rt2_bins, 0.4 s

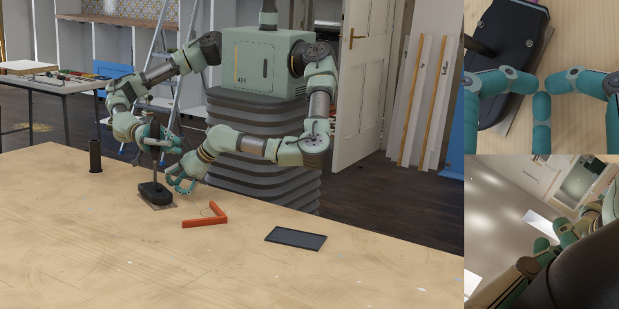R 491 -7 193, 15 99 -2, -99 15 -1, 26, tips 0 26 135, 14 13 156, -15 9 156. L 432 -53 39, 17 -64 -75, -90 -40 14, 8, tips 0 12 133, 10 -6 133, -10 -6 133. Base. Camera 1760 1157 689, -77 -57 -29, -60 80 3

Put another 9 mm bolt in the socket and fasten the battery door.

0 128 128 125 128 128 128 208 128 129 127 127 127 127 126 128 128 128 128 128 128 128 128 241 128 128 128 128 128 128 128 128 128 128 128 128
